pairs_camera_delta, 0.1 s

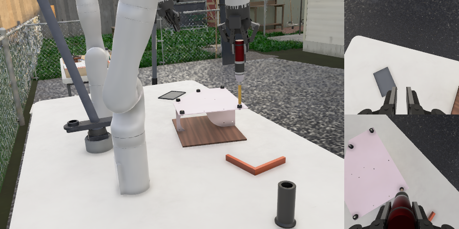R 224 -227 1139, 16 82 55, 92 8 -39, 32. L 19 -439 1697, 41 76 50, 56 23 -80, 14. Camera 510, -6 -95 -32

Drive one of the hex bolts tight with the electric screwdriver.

R: position x=+0 y=-1 z=+0 grip=-10 | L: position x=+0 y=+0 z=+0
